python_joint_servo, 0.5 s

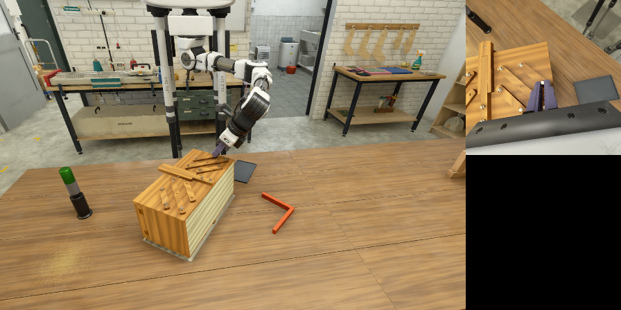R joints -50 88 91 69 -121 -95 100, 787 55 955, -29 -48 -83, -86 51 0, 6. Torso joints 685. Base. Camera 1471 -5 1380, -83 14 -54, 16 99 2
arm.servo_j([-0.865, 1.528, 1.580, 1.208, -2.118, -1.659, 1.739])
arm.gripper.move(0.006)
torso.move(0.685)
base.move(0.000, 0.000, 0.000)

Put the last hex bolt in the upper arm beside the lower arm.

arm.gripper.move(0.021)
